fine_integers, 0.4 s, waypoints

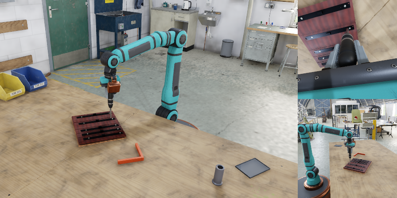R 561 -139 185, 0 0 -100, -81 59 0, 32. Base. Camera 1671 808 858, -77 -47 -43, -54 84 5
56131,-13866,18480,14283,-27958,20,3218,0,0,0

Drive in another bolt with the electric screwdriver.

55511,-13441,18477,14293,-27976,-14,0,2,-3,0
